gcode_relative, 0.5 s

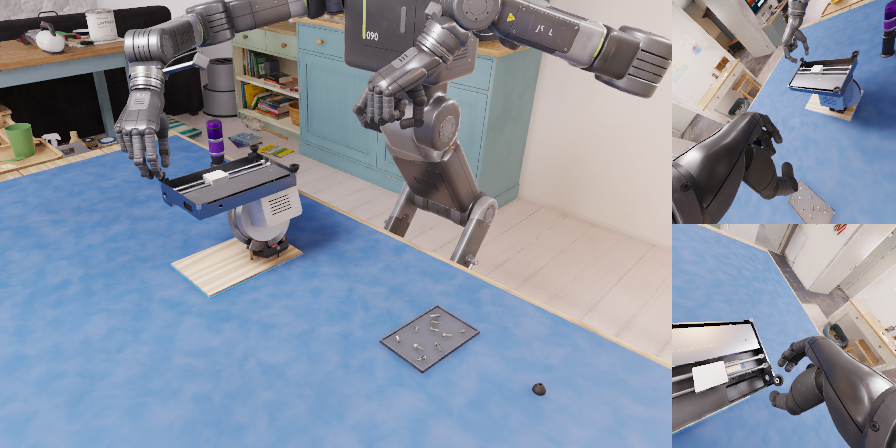R 630 -65 220, -4 6 -100, 77 64 1, 38, tips 15 20 125, 24 74 125, 6 73 125, -10 40 66, -21 39 60. L 402 296 321, 0 -1 -100, -82 57 0, 19, tips 17 -23 106, 17 -71 107, 6 -44 74, -10 -40 66, -21 -39 60. Base. Camera 1058 834 621, -62 -62 -49, -71 70 0

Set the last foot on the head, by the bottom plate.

T1 G91 G1 X0.2 Y-0.3 Z11.7 A0.0 B0.0 C0.0 S38.2
T2 G91 G1 X0.0 Y0.0 Z0.0 A0.0 B0.0 C0.0 S19.2
